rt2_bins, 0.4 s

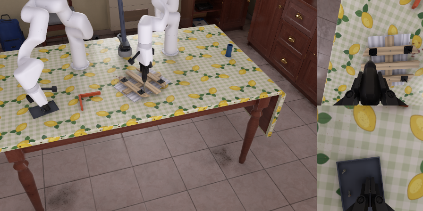R 483 -573 791, -4 27 -96, 99 15 0, 2. L 511 0 960, 1 -2 -100, -93 -36 0, 31. Camera 1942 -414 1961, -72 25 -65, 31 95 3

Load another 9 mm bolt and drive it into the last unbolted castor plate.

0 128 128 133 128 128 128 255 128 128 127 128 128 128 255
